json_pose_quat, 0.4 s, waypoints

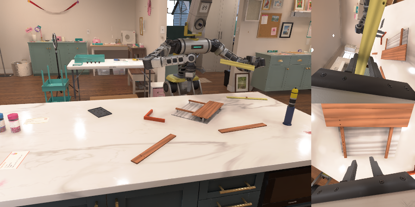R 403 -259 142, 0 1 -100, 69 -72 0, 38. L 474 102 293, 0 -100 0, 0 0 -100, 31. Base. Camera 1590 -1131 559, -83 43 -34, 46 89 2
{"right": {"position": [0.403, -0.259, 0.142], "rotation": [0.002, -0.928, -0.371, -0.002], "gripper": 0.038}, "left": {"position": [0.474, 0.102, 0.293], "rotation": [0.002, -0.001, 0.706, -0.708], "gripper": 0.031}, "base": [0.000, 0.000, 0.000]}

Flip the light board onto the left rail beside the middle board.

{"right": {"position": [0.415, -0.237, 0.143], "rotation": [0.001, -0.918, -0.397, -0.003]}, "left": {"position": [0.467, 0.127, 0.294], "rotation": [0.020, -0.019, 0.707, -0.707], "gripper": 0.021}, "base": [-0.015, 0.000, 0.100]}
